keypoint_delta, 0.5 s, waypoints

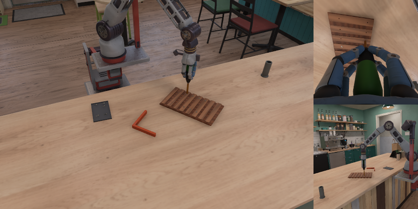R 172 778 1131, 4 100 2, 42 -3 91, 7, tips 20 -10 145, 18 13 146, -18 13 145, -18 -12 145. Base. Camera 928, 0 66 75, 100 0 0

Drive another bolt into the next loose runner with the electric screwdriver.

R500505500502499506496500494t497511495i501479491m501479489r501522488
